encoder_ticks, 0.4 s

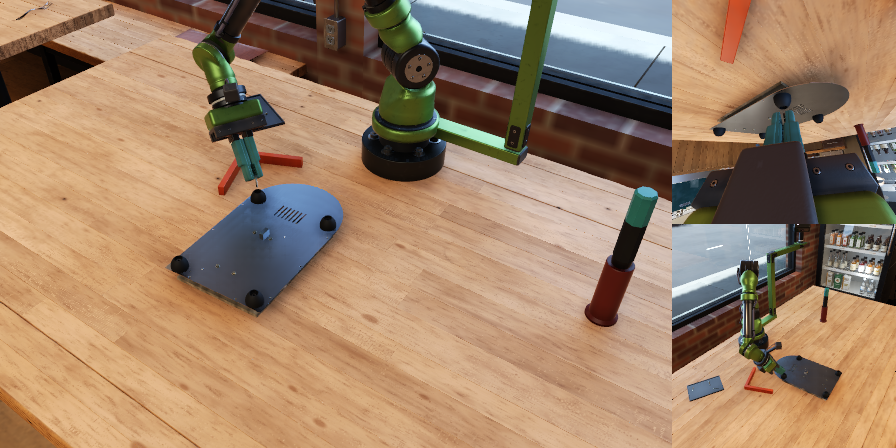R joints 38 25 -12 121 26 74 13, 297 -139 76, 27 57 -78, -90 43 0, 6. Camera 968 527 720, -63 -45 -63, -58 81 0
2478,2338,1917,3420,2347,2887,2198,6

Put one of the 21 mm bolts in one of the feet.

2479,2349,1918,3422,2357,2875,2193,0
